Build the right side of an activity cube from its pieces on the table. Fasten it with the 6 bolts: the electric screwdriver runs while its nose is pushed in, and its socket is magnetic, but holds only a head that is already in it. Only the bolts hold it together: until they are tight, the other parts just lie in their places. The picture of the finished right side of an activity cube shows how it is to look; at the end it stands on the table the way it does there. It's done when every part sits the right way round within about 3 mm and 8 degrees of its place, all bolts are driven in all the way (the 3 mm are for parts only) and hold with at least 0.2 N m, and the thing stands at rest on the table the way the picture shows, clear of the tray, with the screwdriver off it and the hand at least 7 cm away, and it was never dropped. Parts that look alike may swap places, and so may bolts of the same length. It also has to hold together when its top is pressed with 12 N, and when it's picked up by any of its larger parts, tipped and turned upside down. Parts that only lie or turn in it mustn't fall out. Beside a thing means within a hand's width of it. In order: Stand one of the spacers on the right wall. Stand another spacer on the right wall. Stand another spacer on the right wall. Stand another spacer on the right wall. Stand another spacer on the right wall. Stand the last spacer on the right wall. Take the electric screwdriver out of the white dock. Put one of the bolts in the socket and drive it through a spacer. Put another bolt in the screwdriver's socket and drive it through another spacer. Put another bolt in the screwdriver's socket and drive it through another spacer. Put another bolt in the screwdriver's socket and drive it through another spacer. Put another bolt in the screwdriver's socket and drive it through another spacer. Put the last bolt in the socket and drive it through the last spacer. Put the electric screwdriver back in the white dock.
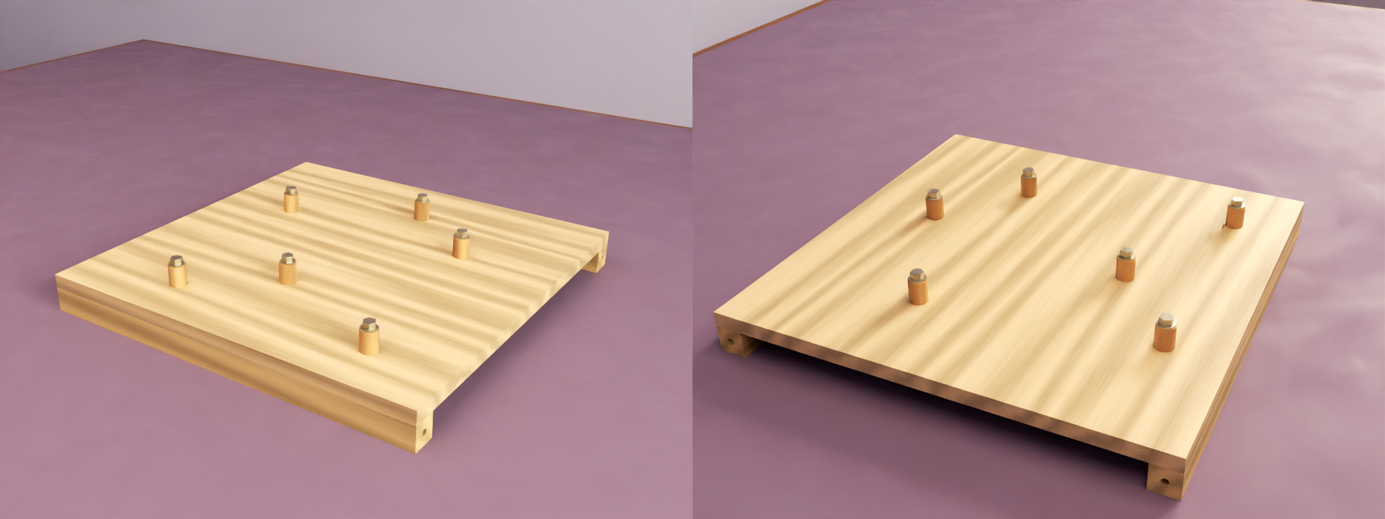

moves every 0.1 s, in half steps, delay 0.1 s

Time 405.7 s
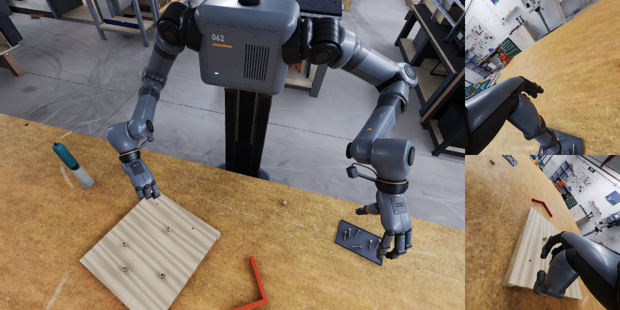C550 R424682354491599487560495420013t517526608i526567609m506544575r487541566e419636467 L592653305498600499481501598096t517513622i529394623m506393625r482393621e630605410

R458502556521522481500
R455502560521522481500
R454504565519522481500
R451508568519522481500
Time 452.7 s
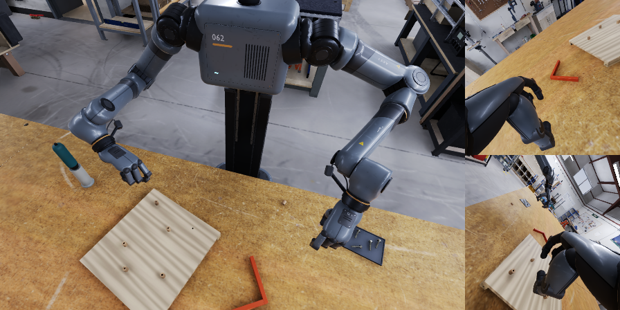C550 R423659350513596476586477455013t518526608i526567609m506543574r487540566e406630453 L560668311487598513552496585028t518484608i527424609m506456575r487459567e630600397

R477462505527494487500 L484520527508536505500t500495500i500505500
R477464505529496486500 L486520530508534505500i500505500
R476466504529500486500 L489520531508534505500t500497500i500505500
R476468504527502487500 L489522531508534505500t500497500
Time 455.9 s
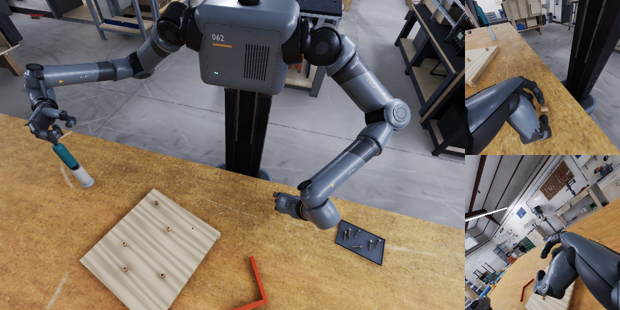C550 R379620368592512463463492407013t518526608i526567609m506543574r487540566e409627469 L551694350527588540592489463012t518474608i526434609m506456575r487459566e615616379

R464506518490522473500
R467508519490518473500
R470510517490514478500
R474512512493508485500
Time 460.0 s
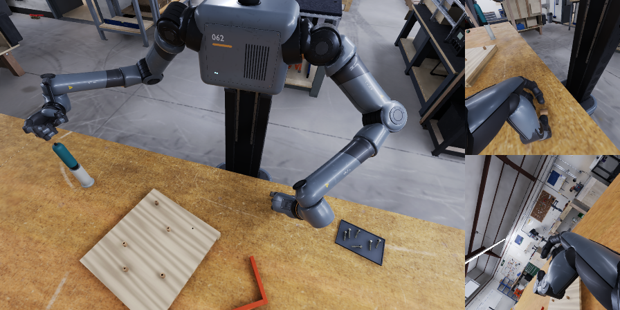C550 R368623373584485447446495416013t518526608i526567609m506543574r487540566e415633468 L549698352527587541593488464012t518474608i526434609m506456575r487459566e613618379

L499512503
L500510500
L500506500
L500504500
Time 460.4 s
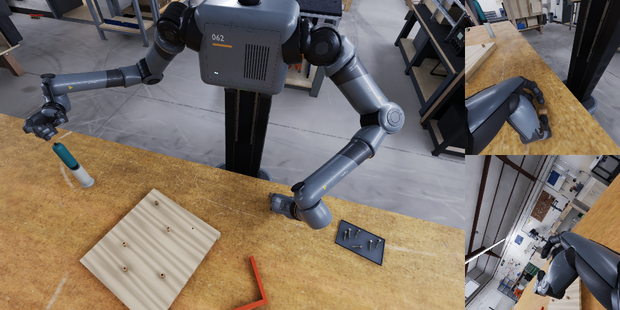C550 R368623373584485447446495416013t518526608i526567609m506543574r487540566e415633468 L549700352527587541593488464012t518474608i526434609m506456575r487459566e612619379

Lt500499500i500501500
Lt500495500i500505500
hold
Lt500499499i500501499
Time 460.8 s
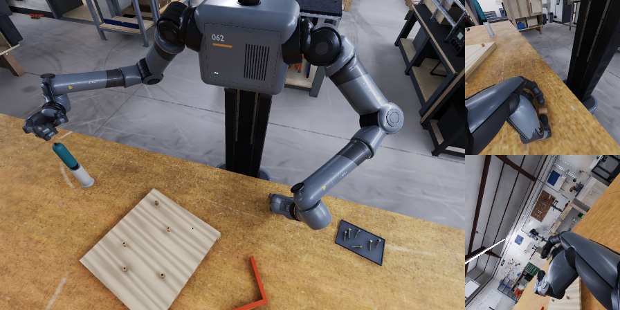C550 R368623373584485447446495416013t518526608i526567609m506543574r487540566e415633468 L549701352527587541593488464008t518471608i525437609m506456575r487459566e612619379

Lt500497499i500502499m500500498r500500498
Lt501495498i500504498m500500497r500500497
Lm500500497r500500497
Lt500496499i500504499m500500497r500500497
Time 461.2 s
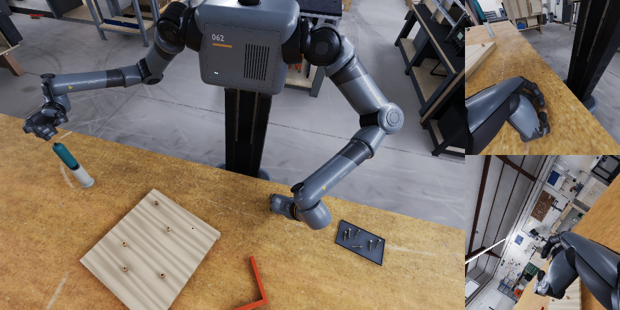C550 R368623373584485447446495416013t518526608i526567609m506543574r487540566e415633468 L549701352527587541593488464001t518466606i525441607m506456572r487459564e612619379

Lt500497499m500500497r500500497
Li500503499m500500497r500500497
Lt500496499i500504499m500500497r500500497
Lm500500497
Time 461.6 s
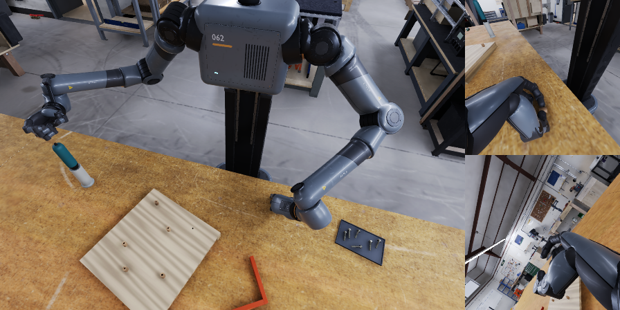C550 R368623373584485447446495416013t518526608i526567609m506543574r487540566e415633468 L549700352527587541593488464000t518465606i525441607m506456568r487459560e612619379

Lm500500497r500499497
Lt500495498i499505498m500500497
hold
Lm500499498r500499499
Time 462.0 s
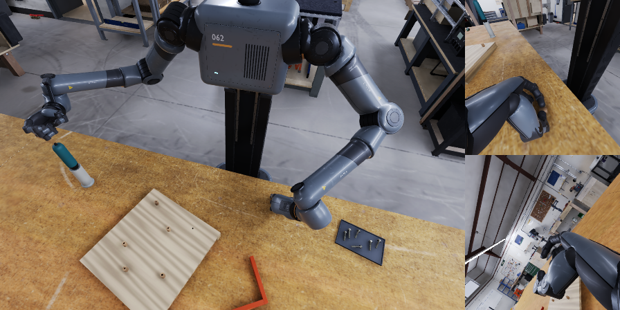C550 R368623373584485447446495416013t518526608i526567609m506543574r487540566e415633468 L548700352527587541593488464000t518465607i525442608m506456564r487458557e612619379

L501498497
L498484497
L493472493497502502500
L484470486488506508500t501494498
L476472482481508515500
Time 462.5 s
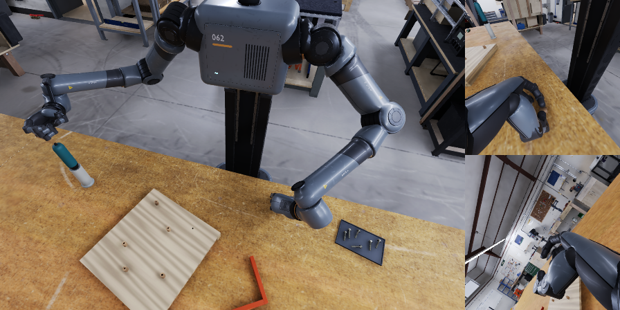C550 R368623372584485447446495416013t518526608i526567609m506543574r487540566e415633468 L547697351526589538592489463000t517465607i525442608m506455563r486457556e614618379

L470476476476510518500
L464478471475510521500i499506497
L458478465475510524500
L454480463475510524500
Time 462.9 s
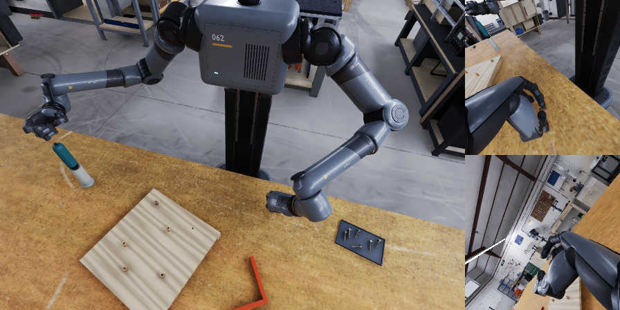C550 R368623373584485447446495416013t518526608i526567609m506543574r487540566e415633468 L540692345515597520591495458000t517465607i525442608m506455563r486457556e614617380

L448478460475512524500
L443476456475512524500
L438476456476510525500
L437478458476510525500
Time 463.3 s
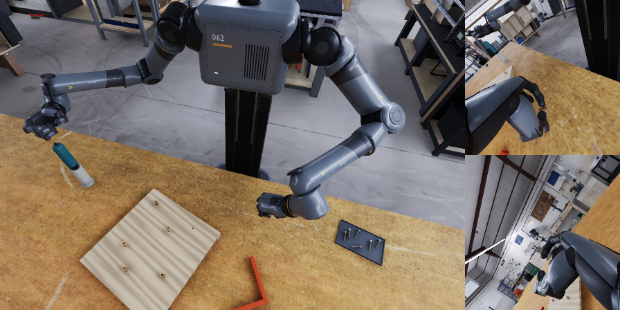C550 R368623373584485447446495416013t518526608i526567609m506543574r487540566e415633468 L528687335498600501587502451000t517465607i525442608m506455563r486457556e611620378

L433480460476510525500
L431482464477512527500
L427482464477512527500
L426484467478510529500
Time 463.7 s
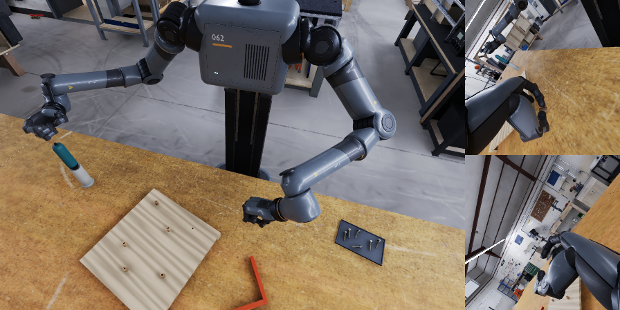C550 R368623373584485447446495416013t518526608i526567609m506543574r487540566e415633468 L512682325478596485581509442000t517465607i525442608m506455563r486457556e604624375

L422488475480510527500
L418490484480510527500
L419492493480510527500
L418496498479512530500
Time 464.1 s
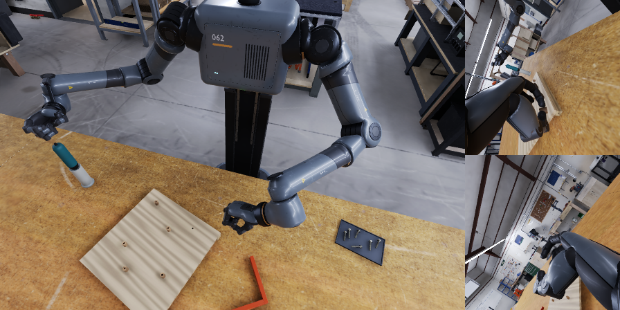C550 R368623373584485447446495416013t518526608i526567609m506543574r487540566e415633468 L494680320458586473574516434000t517465607i525442608m506455563r486457556e595630373

L415502505479512530500
L414508511482510528500
L420512516485510529500
L435514518487508525500t502494498
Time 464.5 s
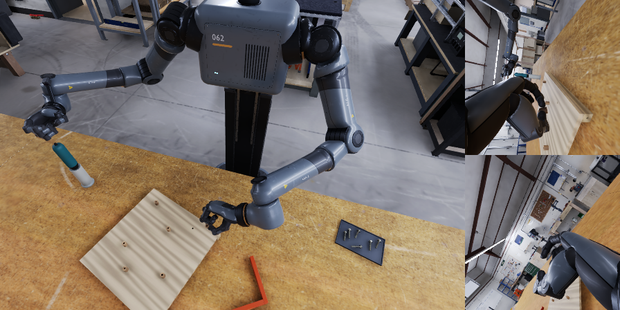C550 R368623373584485447446495416013t518526608i526567609m506543574r487540566e415633468 L474680321438571466564521426000t517465607i525442608m506455563r486457556e584636374

L458516516491504515500
L476516511
L489512505
hold
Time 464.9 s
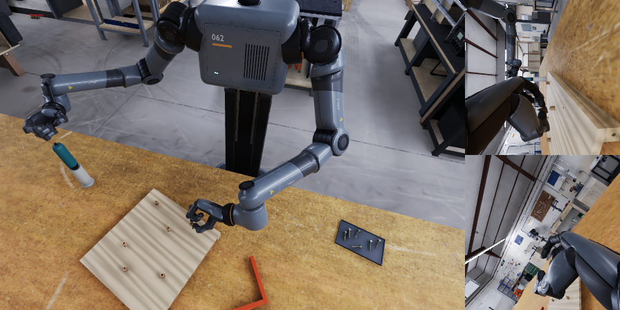C550 R368623373584485447446495416013t518526608i526567609m506543574r487540566e415633468 L465683324430563465559523423000t518465608i525442608m506455563r486457556e579639376

hold
hold
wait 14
L500502500
L499510503
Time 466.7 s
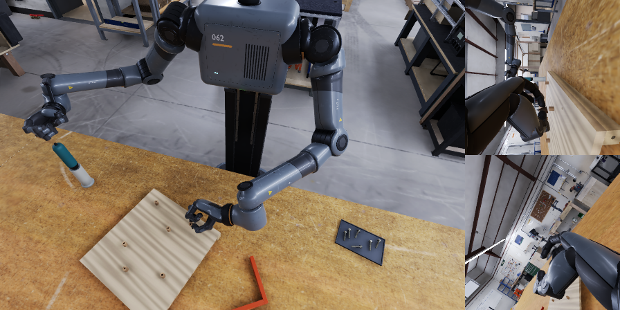C550 R368623373584485447446495416013t518526608i526567609m506543574r487540566e415633468 L465683324430563465560523423000t518465608i525442608m506455563r486457556e579639376

L499518503
L500520500500502500500
L500518500
L500516500
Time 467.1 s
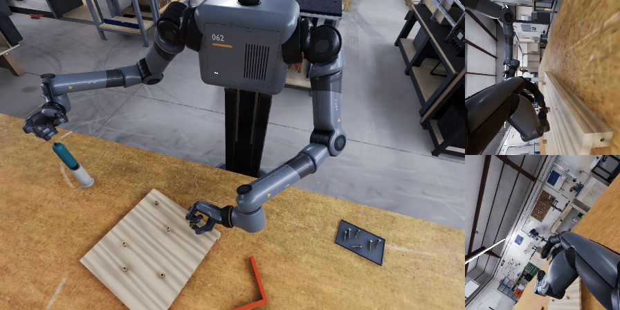C550 R368623373584485447446495416013t518526608i526567609m506543574r487540566e415633468 L465687324430563465559523422000t518465608i525442608m506455563r486457556e577640376

L499514503
L500512500
L500510500
L500506500
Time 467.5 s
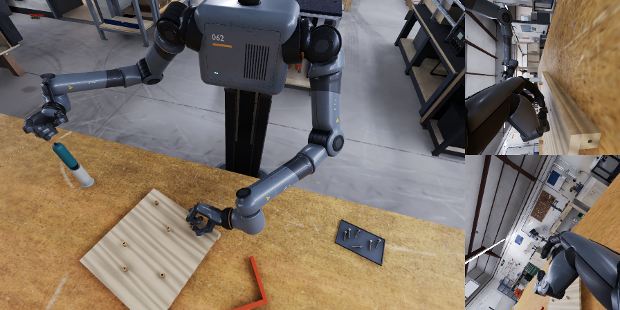C550 R368623373584485447446495416013t518526608i526567609m506543574r487540566e415633468 L465690324430563465559523422000t518465608i525442608m506455563r486457556e576640377

L500506500
hold
Lt501496498i500504498
Lt500499499i500501499
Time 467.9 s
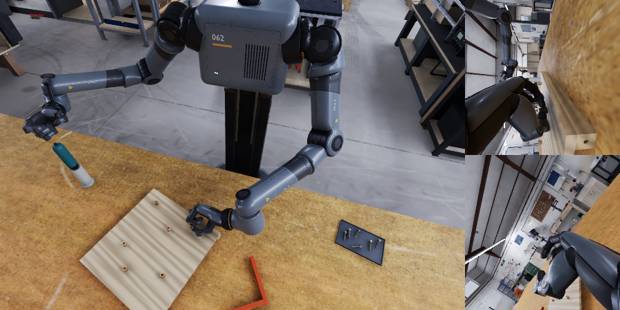C550 R368623373584485447446495416013t518526608i526567609m506543574r487540566e415633468 L465691324430563465559523422000t518465608i525442608m506455563r486457556e576640377

Lt500501500i500499500
Lt500502500i500498500
Lt500503500i500498500
Lm500501502r500501502
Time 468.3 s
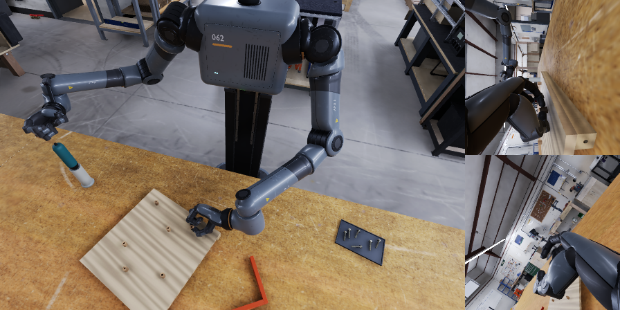C550 R368623373584485447446495416013t518526608i526567609m506543574r487540566e415633468 L465691324430563465559523422003t518467607i525440608m506455563r486457556e576640377

Lt500503500i500497500m500501505r500501505
Lt500507501i501493500m500500506r500501505
Lt499507501m500500506r500501506
Lt499504500m500500506r500501505
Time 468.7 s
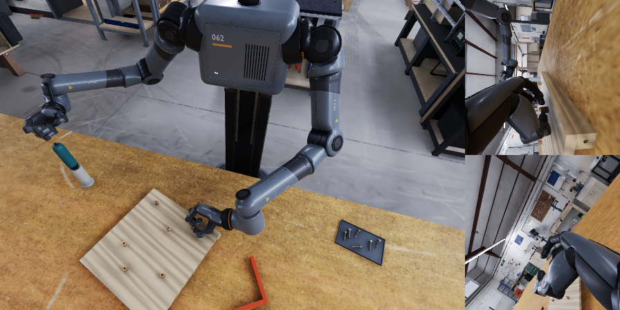C550 R368623373584485447446495416013t518526608i526567609m506543574r487540566e415633468 L465691324430563465559523422012t518473608i526434608m506456570r487459562e576640377

Li500499501m500501505r500501504
hold
Lr500500501
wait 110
Rt503501501m500501501
Rt523513503i500504499m500503508r500501504
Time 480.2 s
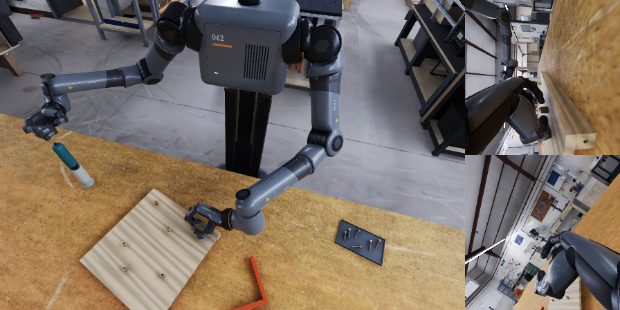C550 R368623373584485447446495416013t518526608i526567609m506543574r487540566e415633468 L465691324430563465559523422013t517474608i526433609m506457575r487460566e576640377

Rt542531497i501508497m500510518r500504514
Rt545548483i501509496m500529530r499518526
Rt525557469i501508497m500532526r498530530
Rt504542473i501506498r498529521
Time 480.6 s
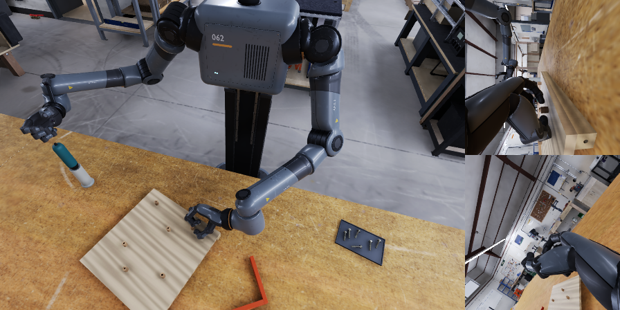C550 R368623373584485447446495416000t568563601i527576606m506562602r486550588e415633468 L465691324430563465559523422013t517474608i526433609m506457575r487460566e576640377

Rt495521485m500514505r499518511
Rt495507495i500502500m500509502r499512505
hold
hold
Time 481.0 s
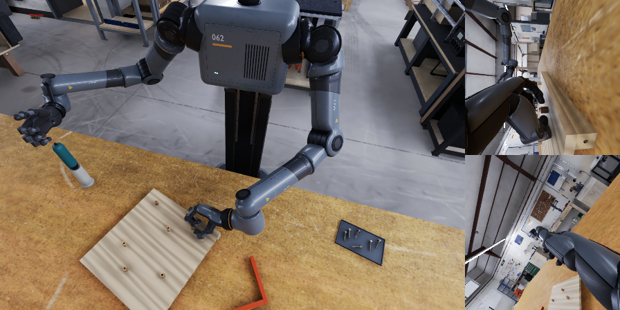C550 R367623373584485447446495416000t567595579i527581605m506583611r484577605e415633468 L465691324430563465559523422013t517474608i526433609m506457575r487460566e576640377

Rr500501500
hold
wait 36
R500504500 L503490501t500499500i500501500
R500516500502500499500 L506470501
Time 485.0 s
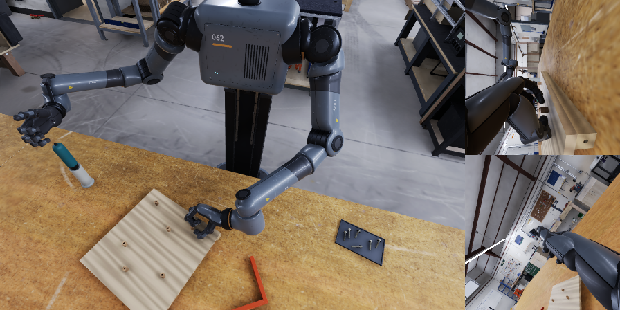C550 R367623373584485447446495416000t567595579i527581605m506585611r484579606e415633468 L465690324430563465559523422013t517474608i526433609m506457575r487460566e576640377

R501528502 L518458498502498496500e532488491
R502540499 L539456494507492486500t501496499i500504498m500500499r500500499
R503546498 L564464489512490478500t501491497i499508496m500500497r500500497
R503550498 L585476488515488476500t502486494i499513493
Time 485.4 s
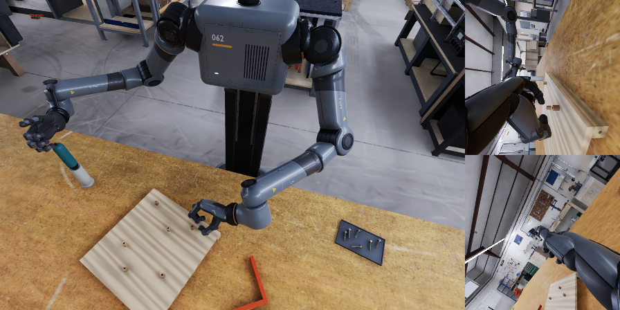C550 R368631372584485447446496416000t567595579i527581605m506585611r484579606e415634466 L474682323438571466564521426006t518470607i525438607m506457573r487460565e586636375

R503552501e501504487 L596486486515488476500t501488495i499511495m500500497r500500497
R499552503 L593492485515490479500t501489496i499509496m500500497r500500497
R498550504 L591496486514492481500t500496500i500503501m500500497r500500497
R502548499 L588498488514492481500t499508504i501493506m500500505r500500505
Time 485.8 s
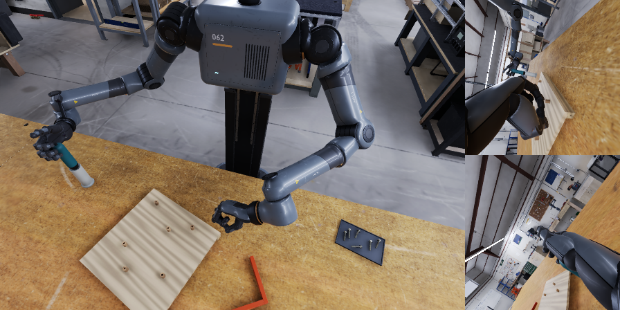C550 R368643373583485447446496416000t567595579i527581605m506585611r484579606e416636462 L495680320453583470573517434000t518459603i525447604m506456569r487460561e598630376

R503540498 L591498489512492482500t499508505
R501530497 L598494486512492482500t499507503
R499518498i499492495m500491495r501491495 L600492485512492485500i500499501r500500501
R500508496i500494495m500493495r500493495 L599498484513494487500t500501500
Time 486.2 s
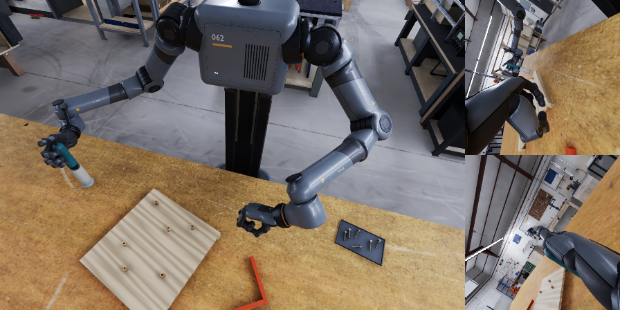C550 R368650372583485447446496416000t567595579i527578603m506582610r484576604e415636459 L516679317466591475579513440002t517467607i525440609m506456575r487460567e608622378

R503502493t498501500i500494496m500494496r500494496 L598506486513494487500
R502500492t497501500i500495497m500495497r500495497 L601510487510494486500
R503498493t496502499i500495497m500494497r500495497 L601512487510494486500
R503496493t496502499i500495497m500494496r500495497 L599510484510494489500
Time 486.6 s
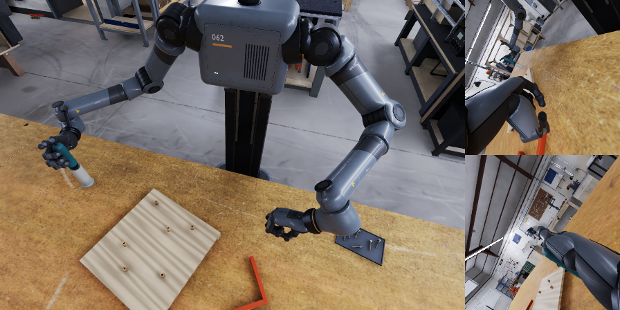C550 R368650371584485447446496416000t564596579i526570598m506574604r485568599e415637458 L538681315476595481583510445002t517467607i525441609m506456575r487460567e615616380

R501498494t495502499i500495497m500494496r500495497 L598508482510494489500
Ri500495496m500494496r500495496 L601506482510496489500e518470498
Rt496501499i500495496m500495496r500495496 L600504485510496489500
Ri500496496m500495496r500496496 L593502485510494489500
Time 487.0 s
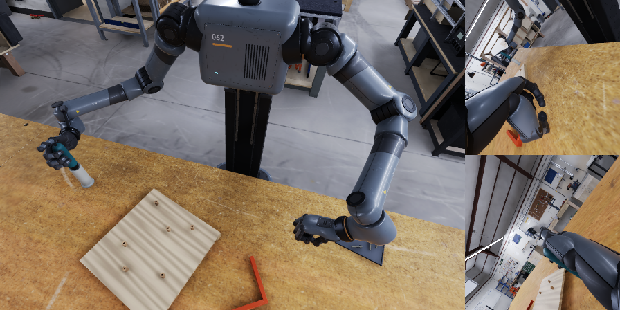C550 R368649370584485447446496416000t559598578i526565594m506566599r486562594e415637458 L561682311484598487586507449002t517467607i525441609m506456575r487460567e619611380

L591506486509494492500
Rt503499501i500497497m500497497r500497498 L593510485509496492500
Rt506498502m500497497r500498498 L595512484508496490500
Rt508497502i500497497m500497497r500498498 L596512486508496490500
